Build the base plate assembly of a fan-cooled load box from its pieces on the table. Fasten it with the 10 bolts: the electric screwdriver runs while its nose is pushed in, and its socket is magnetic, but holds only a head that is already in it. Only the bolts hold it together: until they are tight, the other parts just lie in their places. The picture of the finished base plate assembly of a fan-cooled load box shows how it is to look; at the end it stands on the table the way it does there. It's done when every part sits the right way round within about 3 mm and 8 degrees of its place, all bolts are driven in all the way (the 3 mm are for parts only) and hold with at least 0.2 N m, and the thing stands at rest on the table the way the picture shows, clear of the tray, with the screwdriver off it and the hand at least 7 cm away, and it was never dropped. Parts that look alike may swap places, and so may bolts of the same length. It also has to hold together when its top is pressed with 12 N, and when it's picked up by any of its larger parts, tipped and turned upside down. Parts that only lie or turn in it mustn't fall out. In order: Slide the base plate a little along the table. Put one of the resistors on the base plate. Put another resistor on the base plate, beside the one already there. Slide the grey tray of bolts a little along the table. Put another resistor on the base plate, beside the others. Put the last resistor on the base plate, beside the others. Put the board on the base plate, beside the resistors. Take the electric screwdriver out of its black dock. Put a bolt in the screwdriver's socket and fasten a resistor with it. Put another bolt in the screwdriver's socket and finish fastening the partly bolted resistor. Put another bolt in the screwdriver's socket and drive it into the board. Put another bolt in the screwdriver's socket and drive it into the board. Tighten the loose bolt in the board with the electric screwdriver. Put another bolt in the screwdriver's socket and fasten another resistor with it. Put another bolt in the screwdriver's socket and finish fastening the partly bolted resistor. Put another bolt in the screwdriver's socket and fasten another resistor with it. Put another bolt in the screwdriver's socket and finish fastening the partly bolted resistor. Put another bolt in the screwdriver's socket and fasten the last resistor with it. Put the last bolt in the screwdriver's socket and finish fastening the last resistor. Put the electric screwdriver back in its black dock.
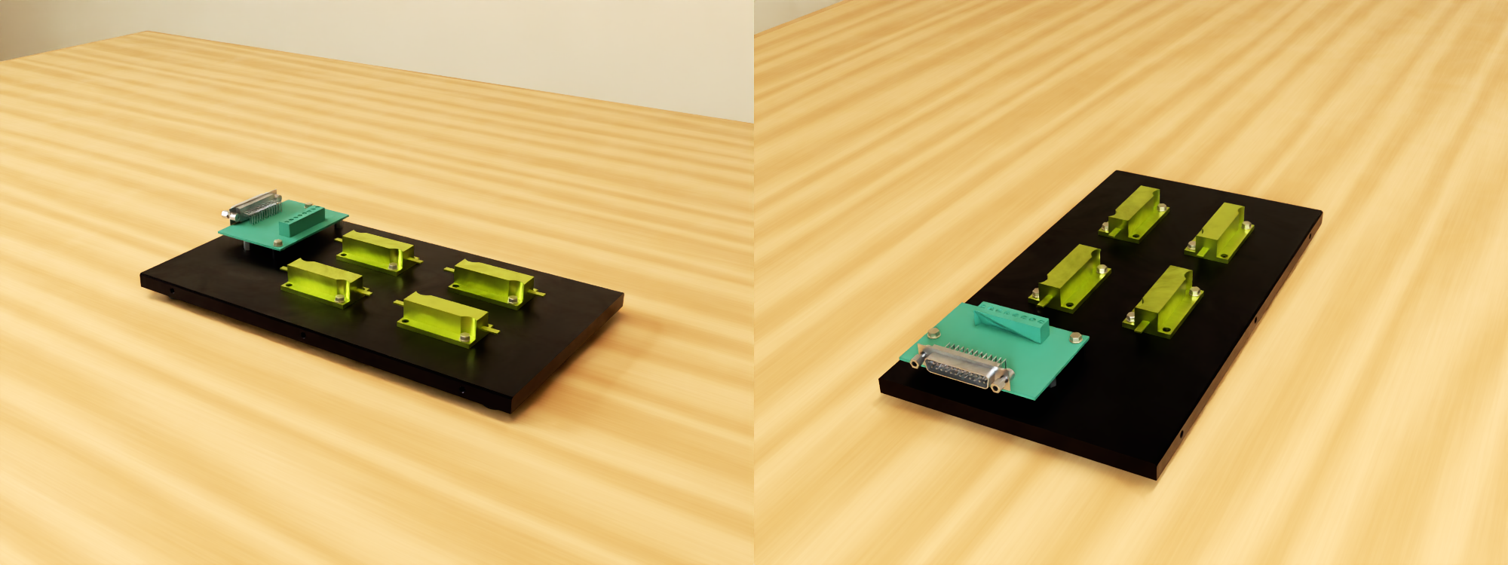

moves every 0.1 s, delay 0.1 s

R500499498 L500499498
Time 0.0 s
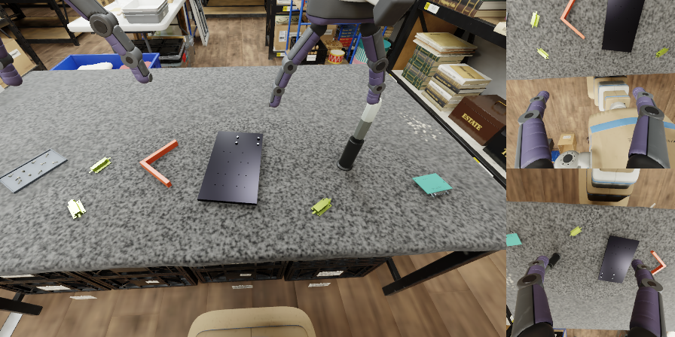C549 R526541321501600500400501496126t500426646i500574647e557480275 L448529311500600500600500504126t500575646i500426647e435472256 E497549

hold
hold
hold
hold
hold
hold
hold
hold
R501499499
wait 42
R501500498t500506500i500493500 L500500499500499500500t500493500i500507500
R505500499501497500500t500512500i500488500 L497501499501496499500t500488500i500512500
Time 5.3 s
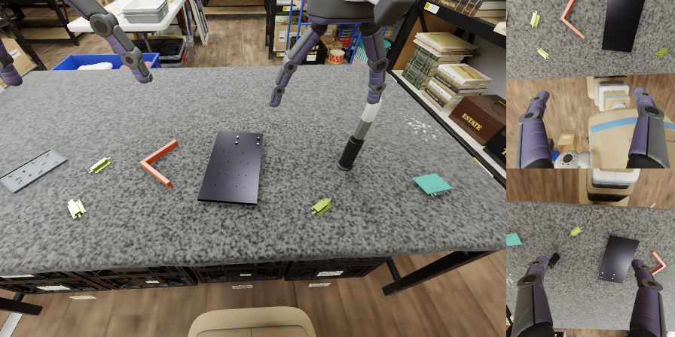C549 R526541321501600500400501496126t500426646i500574647e557480275 L448529311500600500600500504126t500575646i500426647e435472256 E497549

R512500499502494499500t500511500i500489500 L493502500501491498500t500489500i500511500e483500501
R520501499503491498500t500509499i500490499e523492493 L486504499502483497500t500491500i500511500
R529502498505486498500t500506500i500489500e531489488 L480507499503475496500t500494500i500511500e461501498
R538503498506482497500t500505500i500489500 L476510500504468495500t500495500i500511500e454504495
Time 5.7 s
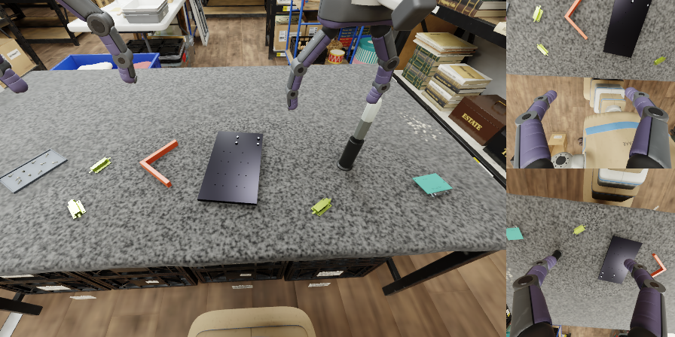C549 R531542321502600502401502488104t500439646i500560647e563478274 L445530311503600502598497518104t500561646i500440647e427472256 E497549

R547504499507478497500t500506500i500488500 L472512501504462494500t500495500i500511500
R552504500508476496500t500507500i500489497 L470511501505459493500t500493500i500511497
R555504500508474496500t500508500i500489492 L468512502505458493500t500492500i500511493
R556504500508474495500t500508500i500487485e550508484 L468513501505457493500t500492499i500513486
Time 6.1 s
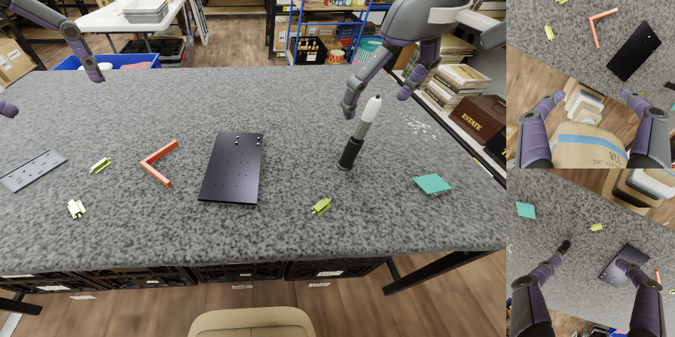C549 R550544321504599513409509459081t500447646i500545646e583475268 L434535312508599511576487564082t500553646i500454646e405475255 E497549

R556504501508475495500t500508497i500489487e551515487 L468514500505457493500t500492497i500512487
R555504501508475495500t500508494i500490492 L468513501505456493500t500492494i500510491
R550504500508477496500t500508491i500490498e545522486 L468512501505457493500t500492491i500510496
R542503500507481496500t500512487i500489499 L469512501504458493500t500489488i500506499
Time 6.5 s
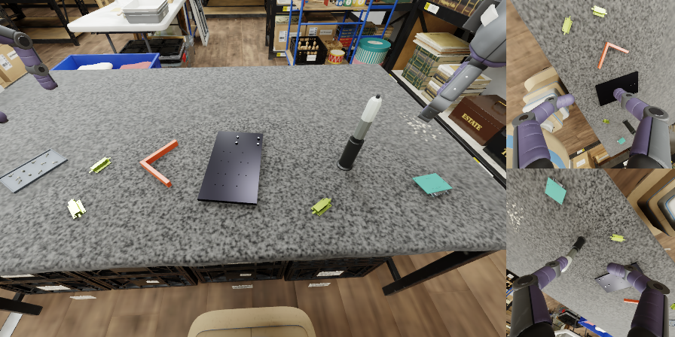C549 R573546322502596526432520430055t500458643i500530631e605481260 L420541314509597523522475594055t500542643i500470632e388484251 E497549

R534502500505485496500t500511490i500495500 L471512501504460494500t500489490i500505500e483512492
R523500500503489497500t500508494i500496500e517512495 L475511501504465495500t500492494i500505500
R514500500502493498500t500505498 L480508500503472496500t500494498i500505500
Rt500504500 L487505500502482497500t500495499
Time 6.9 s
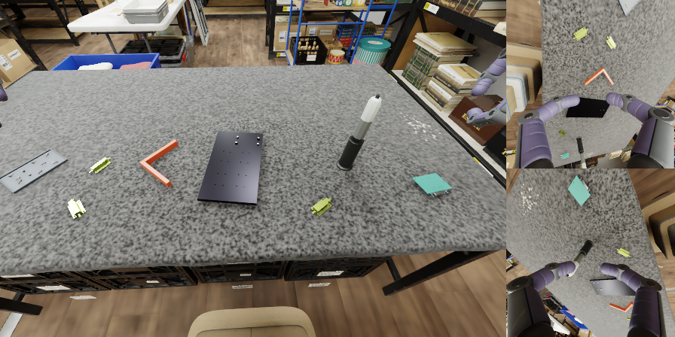C549 R587548323498594534451529418033t500471630i500521631e618489255 L408547315502595532464470589035t500529631i500478631e379490248 E497549

R502499499t500505500 L492503500501489498500t500495500
Rt500505500i500497499 L496501499501494500500t500496499i500502499
Rt500508497i500490495 Lt500492497i500510495
Rt500511495i500484491 Lt500488494i500517490
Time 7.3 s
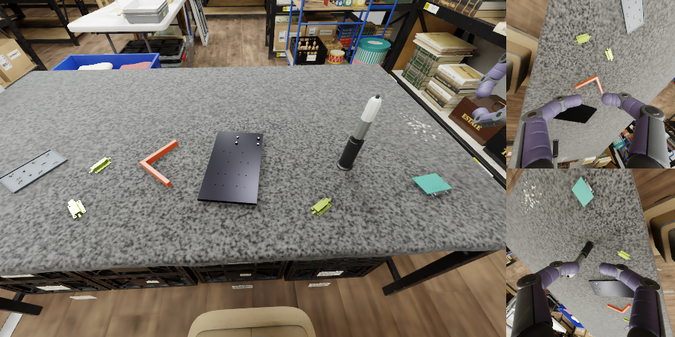C549 R589548323498594534453530417025t500477630i500519631e619490255 L404549316499594534447470579025t500523630i500481630e377492247 E497549

Rt500511494i500484491 Lt500487494i500518490
Rt500497503i500508505 Lt500503503i500491505
hold
Rt500493504i500513506
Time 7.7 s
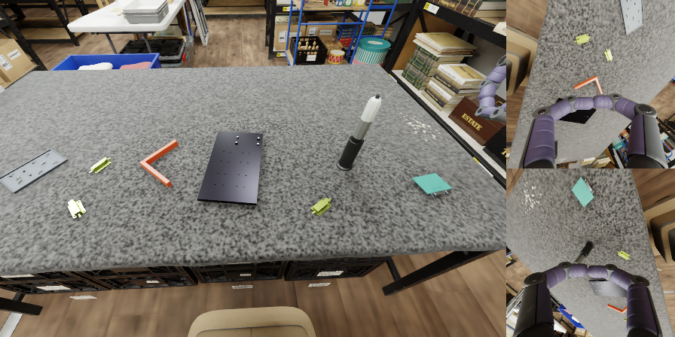C549 R589548323499594534453530417002t500487626i500506624e619490255 L404549316498594534447470579000t500512625i500495624e377491247 E497549

hold
hold
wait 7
E510499
E535495
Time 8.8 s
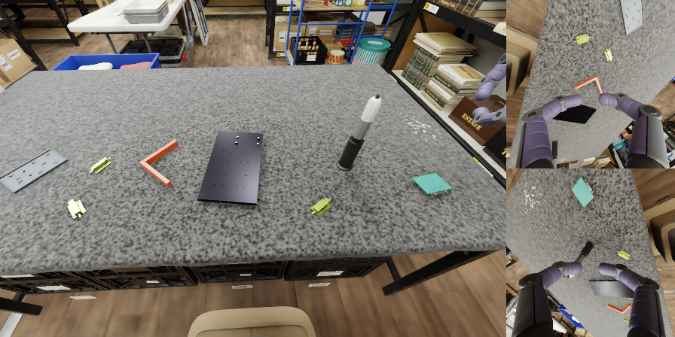C549 R589548323499594534453530417022t500480630i500519630e619490255 L404549316498594534447470579021t500519630i500481631e377491247 E497549

E569490
E600485
E617483
E616483
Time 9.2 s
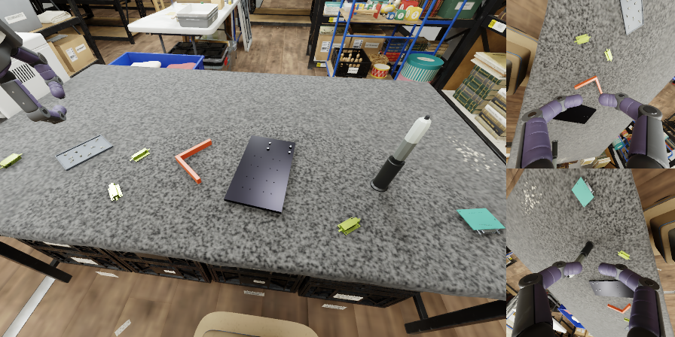C547 R608549300507594534435530430022t500480630i500519630e621490226 L426549335506594534466470589021t500519630i500481631e384492275 E511547

E597486
E563491
hold
hold
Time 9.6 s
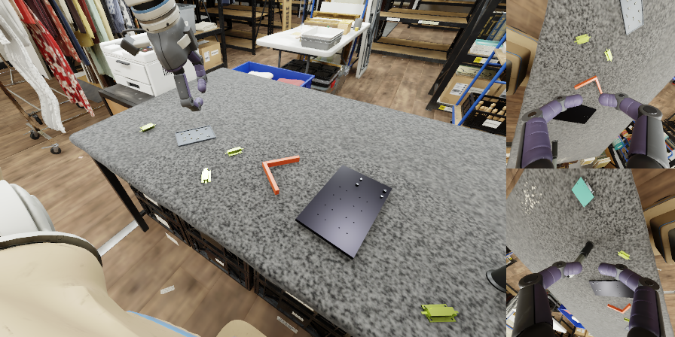C544 R627550247520594528412530464022t500480630i500519630e608491174 L477551355520594528507470595021t500519630i500481631e413493318 E536543

hold
hold
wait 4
E496500
E479500
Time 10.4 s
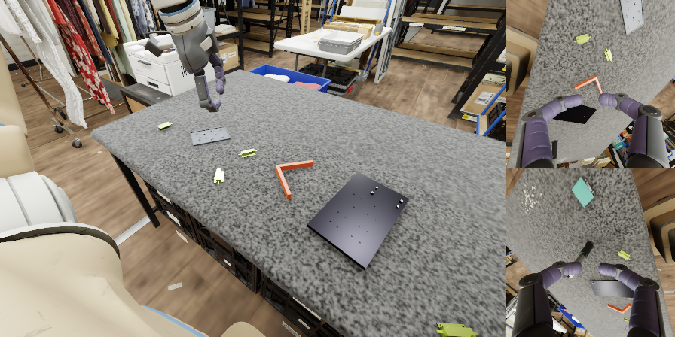C543 R628550241521594527410530467022t500480630i500519630e606492170 L483551356521594527511470595021t500519630i500481631e417493322 E538543

E451500
E417500
E387500
E363500
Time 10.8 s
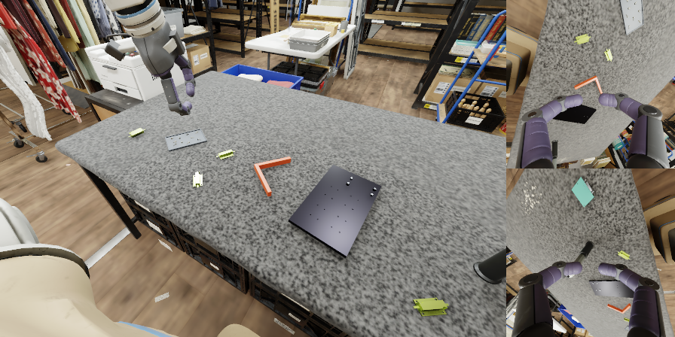C543 R624550262517594530417530453022t500480630i500519630e614492188 L462551351516594531495470595021t500519630i500481631e403493307 E528543

E349500
E344500
E352500
E369500
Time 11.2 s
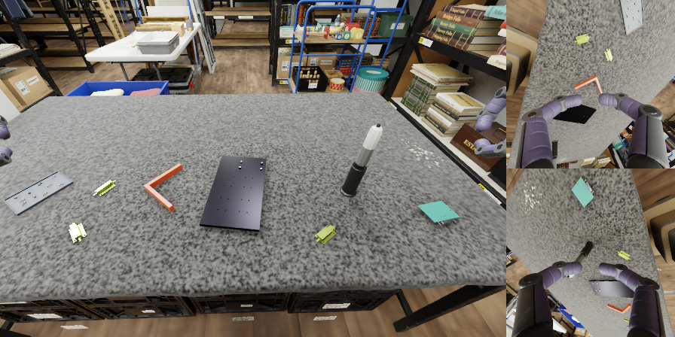C543 R583550328496594534459530414022t500480630i500519630e617492262 L399551308496594534442470575021t500519630i500481631e376493238 E493543

E395500
E430500
hold
hold
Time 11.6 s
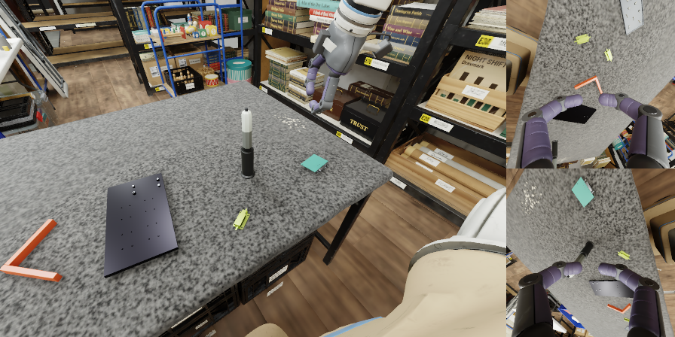C543 R526550356480594528505530405022t500480630i500519630e588492314 L374551251480594528413470539021t500519630i500481631e387493179 E465543

hold
hold
hold
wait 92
B500501500
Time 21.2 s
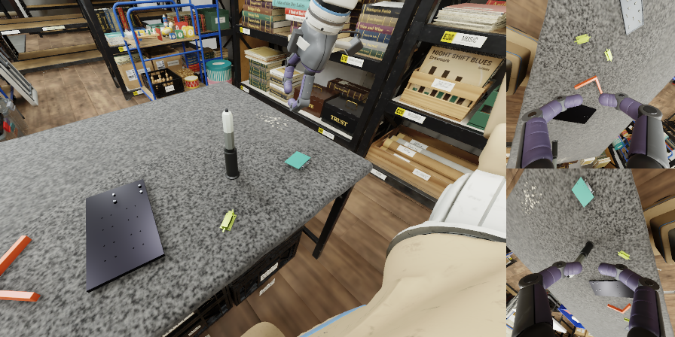C543 R519550357479594527510530405022t500480630i500519630e583492318 L373551244478594527411470534021t500519630i500481631e390493173 E462543

B502508500
B505520500
B508532500
B511542500
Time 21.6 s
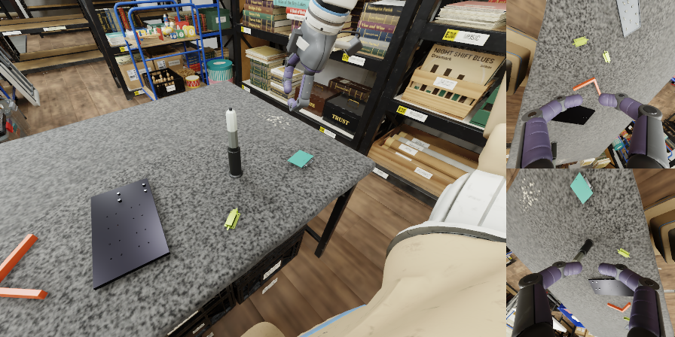C543 R519550357479594527510530405022t500480630i500519630e583492319 L372550244478594527411469534021t500519630i500481631e390493173 E462543

B513551500
B515558500
B516563500
B516564500
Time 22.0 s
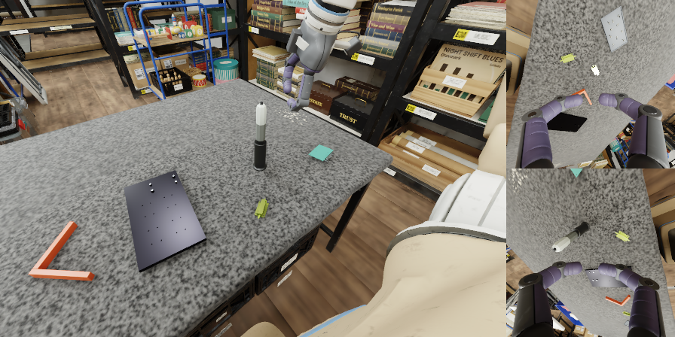C543 R519550357479594527510530405022t500480630i500519630e586491320 L372551244478594527411470534021t500519630i500481631e393494174 E462543

B516562500
B515559500
B513551500
B511543500
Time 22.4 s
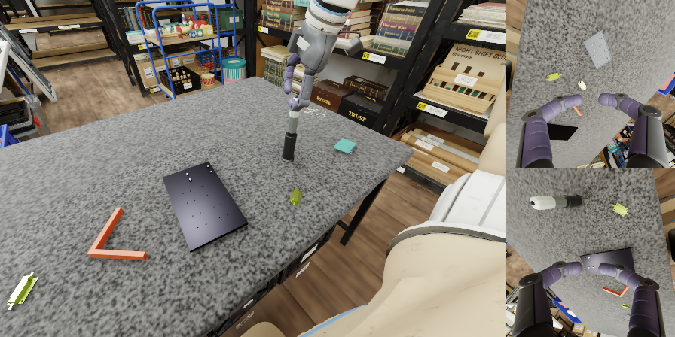C543 R519550357479594527510530405022t500480630i500519630e587492320 L373551244479594527411470534021t500519630i500481631e393493174 E462543

B508532500
B505521500
hold
hold
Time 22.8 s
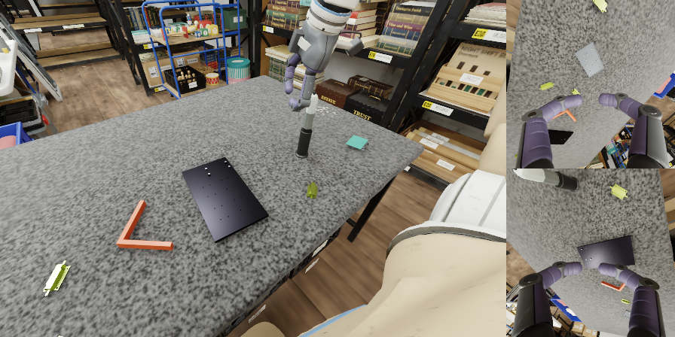C543 R520550357479594527510530405022t500480630i500519630e585492319 L373551244479594527411470534021t500519630i500481631e391493173 E462543

R502499500
hold
hold
hold
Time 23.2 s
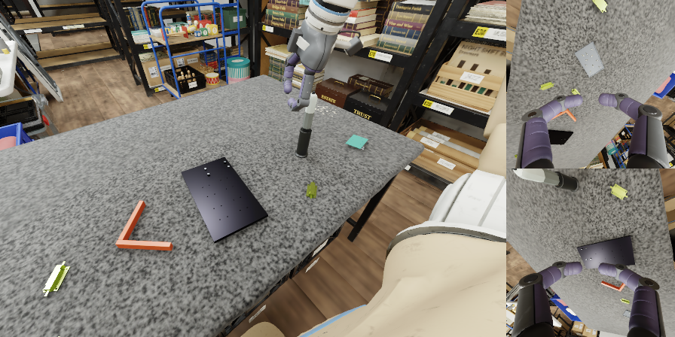C543 R519550357479594527510530405022t500480630i500519630e583492318 L373551244478594527411470534021t500519630i500481631e390493172 E462543

hold
hold
hold
hold
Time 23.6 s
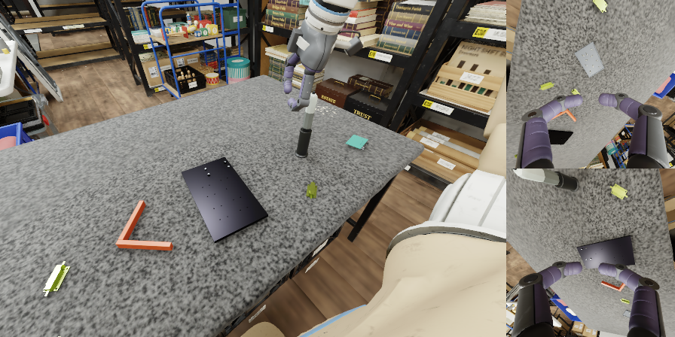C543 R519550357479594527510530405022t500480630i500519630e583492318 L373551244478594527411470534021t500519630i500481631e390493173 E462543

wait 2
R500504499e497512509 L501504499
R500512499e497522513 L501512499e497514503
R501520500e497526508 L500520500e497522503
R501524500e498527503 L500524500e499526503
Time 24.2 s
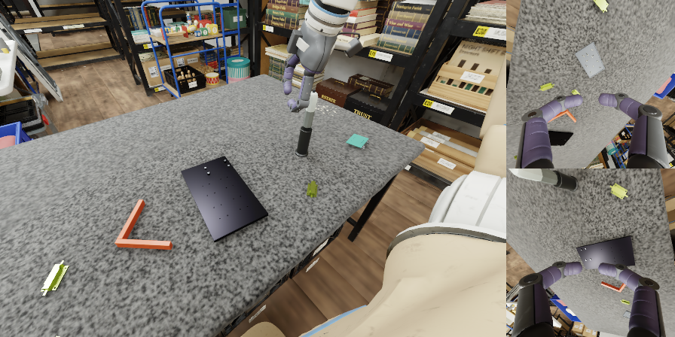C543 R519551357479594527510530405022t500480630i500519630e583494321 L373551244478594527411470534021t500519630i500481631e389494173 E462543

R501527499e498530501 L501527499e500530502
R500528499500500500500e497531501 L501528499500500500500e500531502
R500527499e497530499 L501527499e501530502
R501522498e497527497 L500522499e503527502
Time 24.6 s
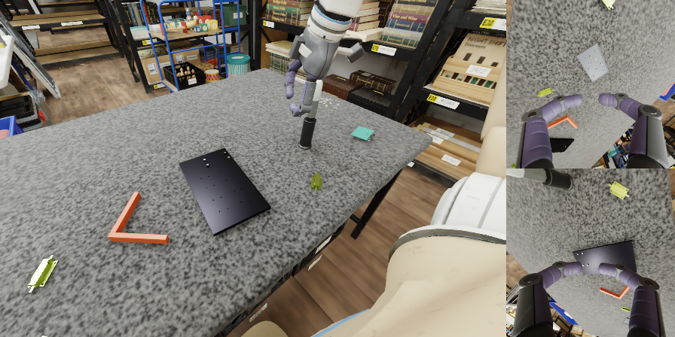C543 R520553356479594527510530405022t500480630i500519630e584496322 L374553243478594527411470534021t500519630i500481631e389495171 E462543

R501515498e497522496 L501515498e504522502
R501506498 L501505498e505512501
R501500499
hold
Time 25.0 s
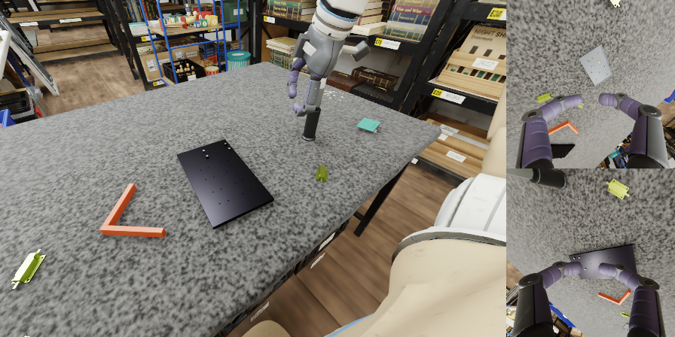C543 R522550354479594527510530405022t500480630i500519630e586495319 L375551241479594527411470534021t500519630i500481631e391494169 E462543

hold
hold
hold
hold
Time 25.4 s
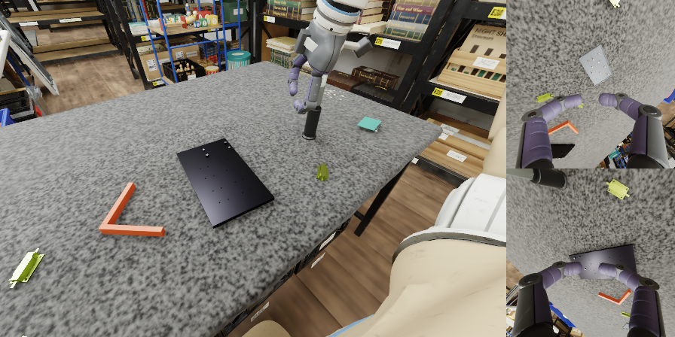C543 R522550354479594527510530405022t500480630i500519630e585494319 L375550241479594527411470534021t500519630i500481631e391494170 E462543

hold
Rt500497500i500504500
R498501501501497499500t500493500i500508500
R493503503502494498500t500497500i500503500
R486507507504488496500t500490501i500512503
R478511510506482494500t500494503i500503501
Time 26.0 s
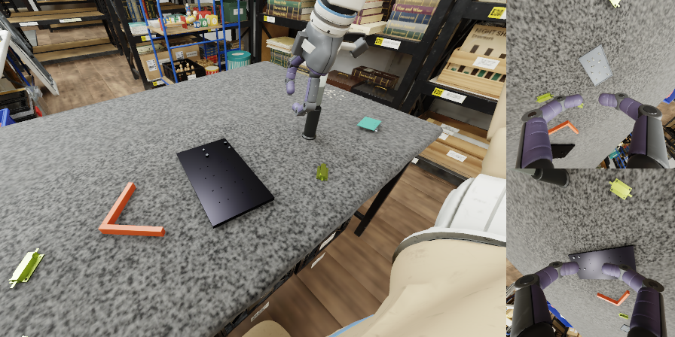C543 R520551355479594527514531406032t500475630i500524630e584494320 L375550241479594527411470534021t500519630i500481631e391494170 E462543

R469516514509475491500t500492503i500512507
R463518516511470489500t500495506i500511510e461494508
R459521519512466488500t500491509i500512512 L501499499
R457522521513464487500t500487511i500512508e455505513
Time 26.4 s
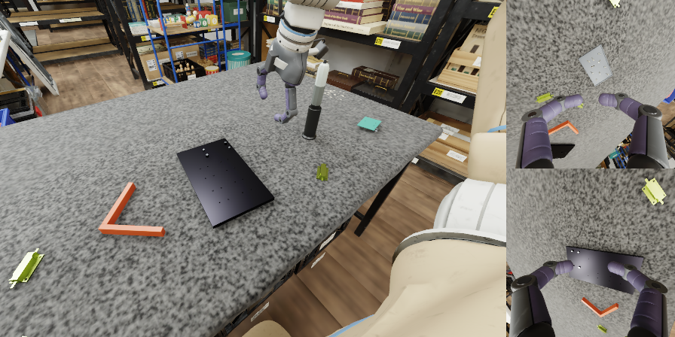C543 R508557361482593531549536421053t500466634i500536638e572492323 L375550241478594527411470534021t500519630i500481631e391494170 E462543

R457521521513464488500t500489508
R456521521513464488500i500505502e456515513
R455521522513464488500
R455521522513464488500e457522510
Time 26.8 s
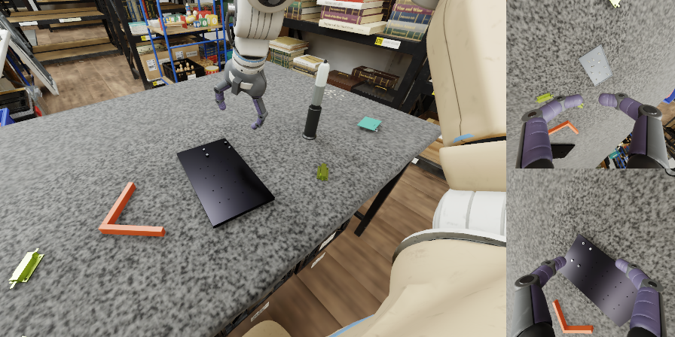C543 R489567370482591538587533464078t500453646i500548646e553495328 L375550241478594527411470534021t500519630i500481631e391494169 E462543

R456522521513464488500t500498500
R459524520513464488500e462526505
R464524518512468489500t500499500
R469523515509474491500e470525502
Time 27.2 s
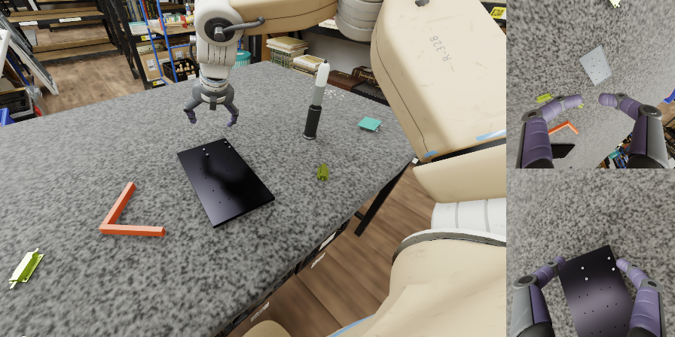C543 R470576380478588542597516518081t500451646i500549647e535504331 L375550241478594527411470534021t500519630i500481631e392493169 E462543

R476520511507480494500
R484518507506486496500
R493513504504493498500e492515503
R497508502502497500500
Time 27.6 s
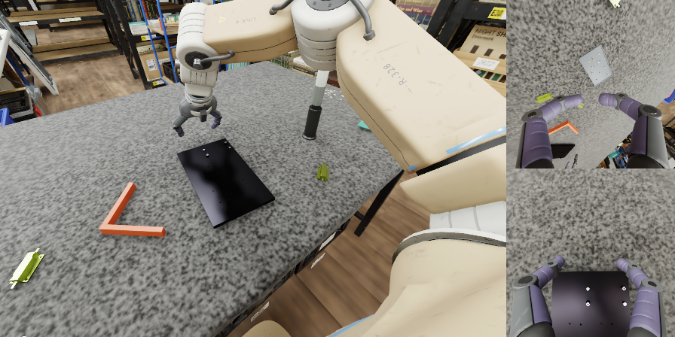C543 R459586385475586544588502547081t500451646i500549647e525512331 L375551241479594527411470534021t500519630i500481631e392494169 E462543

hold
R501501499
hold
hold
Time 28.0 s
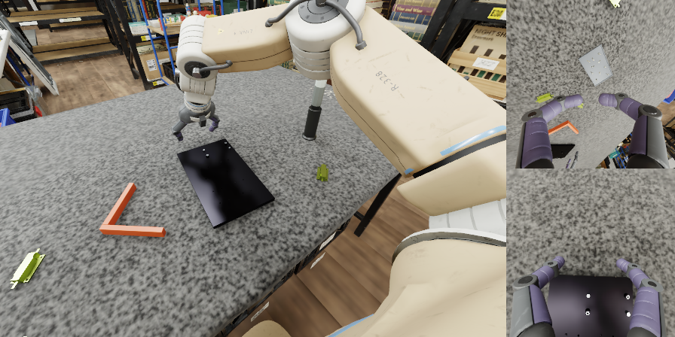C543 R458589386474586545587501550081t500451646i500549647e525515332 L375551241479594527411470534021t500519630i500481631e391494169 E462543

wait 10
R502501499
R503504499
R503508499
R504512499
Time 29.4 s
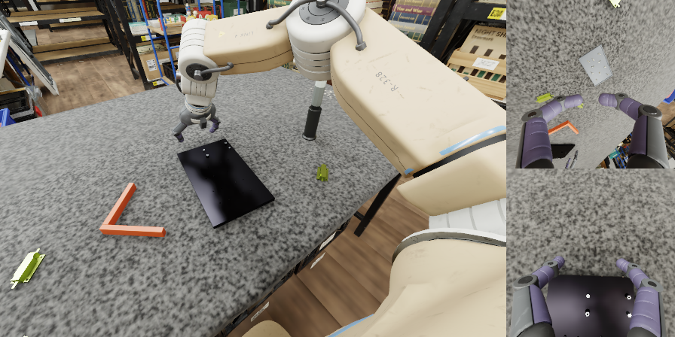C543 R458591386474585545587501550081t500451646i500549647e525516333 L375551241479594527411470534021t500519630i500481631e391494169 E462543

R504514498
R505514497
R505512495499501500500
R505509494
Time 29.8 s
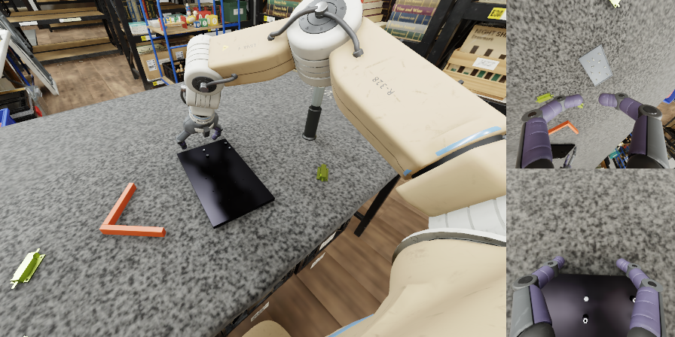C543 R459597385474586545587501549081t500451646i500549647e526518334 L375551241479594527411470534021t500519630i500481631e391494169 E462543

R506506491499501500500
R509502489498502499500
R512501486495503497500
R516502482492504496500
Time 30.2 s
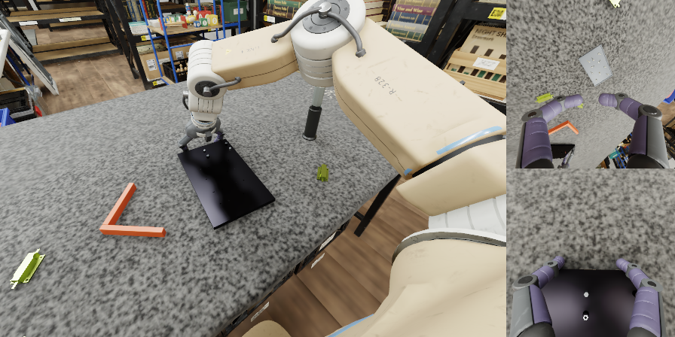C543 R461599382475586544588501548081t500451646i500548647e527519335 L375551241479594527411470534021t500519630i500481631e392494169 E462543

R518501480491505496500
R518500482491505496500
R518502482491506496500
R517502483492506497500i500501499
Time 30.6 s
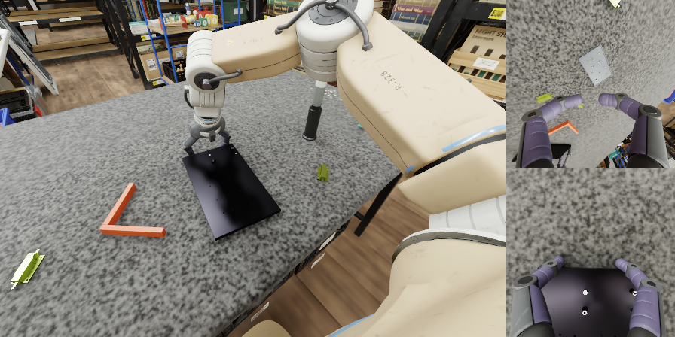C543 R467598376482592535590501543080t500451646i500547647e528517334 L375551240479594527411470534021t500519630i500481631e392494169 E462543

R514501487493504497500
R510500491495503498500
R506498495497503499500t500501500i500502500
R503495499i500503500
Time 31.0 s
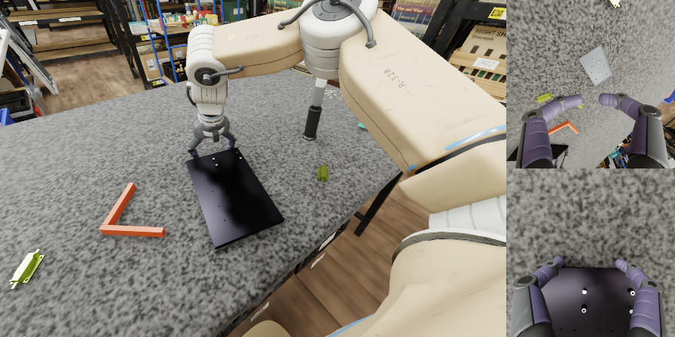C543 R471598373486595529592501539080t500450646i500547646e529516334 L375551241479594527411470534021t500519630i500481631e392494169 E462543

R501489502
R500483504
R499480505i500501500
R500481504i500499500
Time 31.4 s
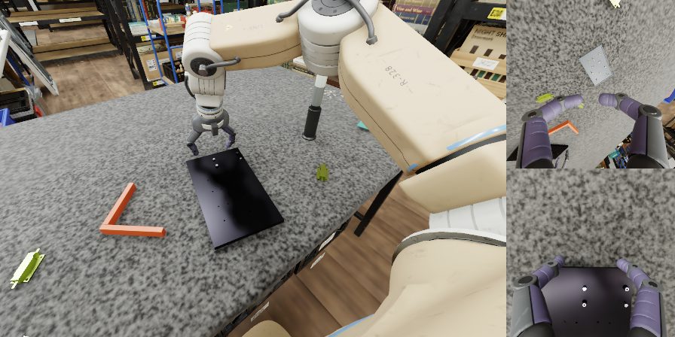C543 R470594375487595528592501538081t500451646i500549646e528514334 L375551241479594527411470534021t500519630i500481631e391494169 E462543

R501484502
R501489500
R500493499
hold
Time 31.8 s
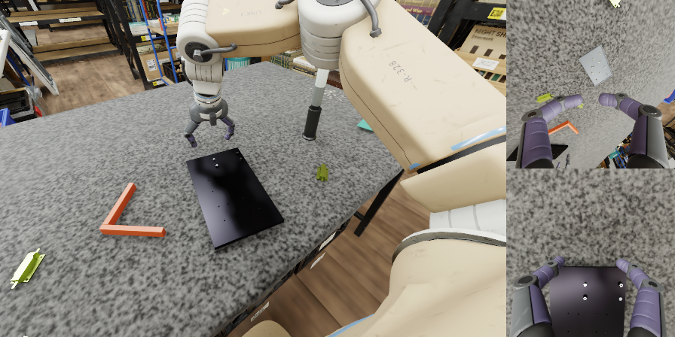C543 R470588376487595528593501538080t500451646i500549646e527512332 L375551241479594527411470534021t500519630i500481631e391494169 E462543

hold
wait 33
R501496500 L501497499
R501489500 L502490499
R502480500e496487497 L502481499e501484501
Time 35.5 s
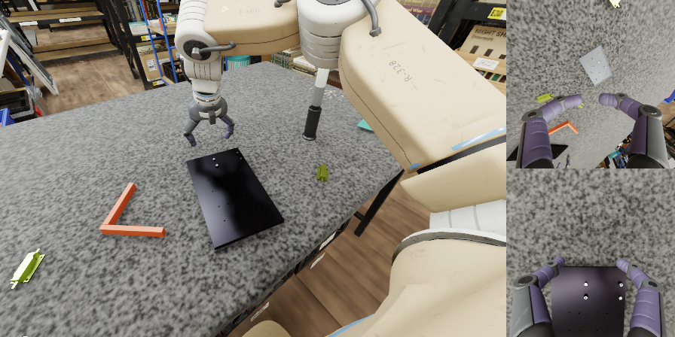C543 R470587376487595528593501538080t500451646i500549646e527511332 L375550241479594527411470534021t500519630i500481631e391494169 E462543

R502475499e496480498 L502474500501500501500e500475501
R501472499e495478498 L501472500e498470501
R502477499e495482500 L501476500500500500500e497473503
R501483500e495487500 L501482500e496478503
